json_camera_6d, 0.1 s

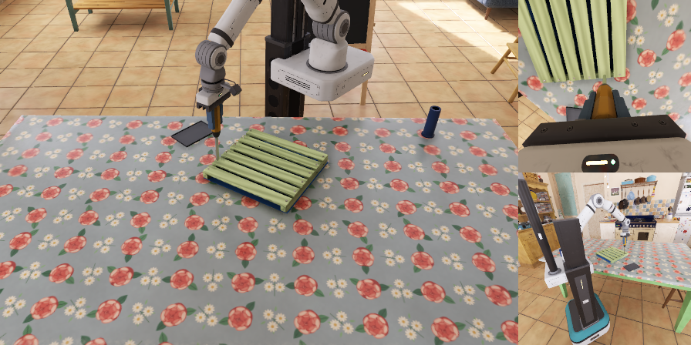R -137 -157 1324, -1 76 64, -52 54 -66, 29. Base. Camera 1672, 0 -77 -64
{"arm": {"position": [-0.137, -0.157, 1.324], "rotation": [0.852, 0.346, -0.393, -0.523, 0.544, -0.656], "gripper": 0.029}, "base": [0.000, 0.000, 0.000]}

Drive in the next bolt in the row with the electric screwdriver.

{"arm": {"position": [-0.136, -0.152, 1.328], "rotation": [0.852, 0.339, -0.398, -0.523, 0.547, -0.654], "gripper": 0.009}, "base": [0.000, 0.000, 0.001]}
